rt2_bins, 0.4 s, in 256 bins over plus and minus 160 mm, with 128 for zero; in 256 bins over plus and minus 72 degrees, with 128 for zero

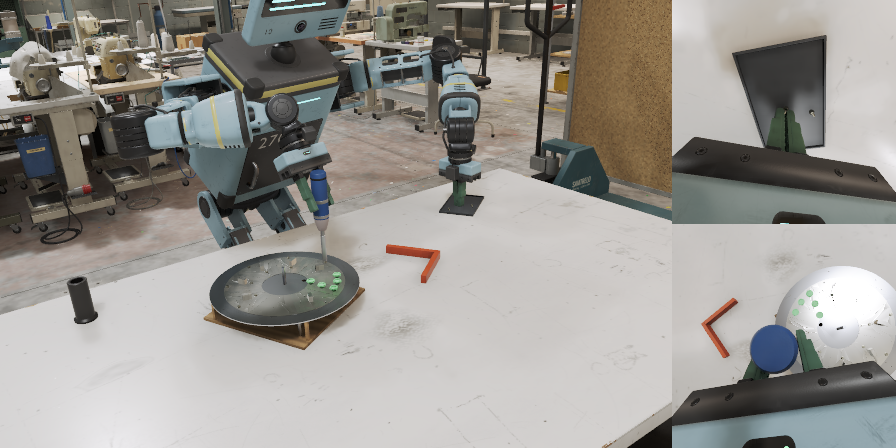R 579 -274 193, 50 0 -86, 0 -100 0, 34. L 522 284 15, 0 0 -100, 100 1 0, 2. Base. Camera 1489 -1026 645, -69 60 -39, 67 74 -6

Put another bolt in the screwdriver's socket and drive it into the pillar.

0 128 128 128 128 128 128 255 128 128 131 128 128 128 255 128 128 128
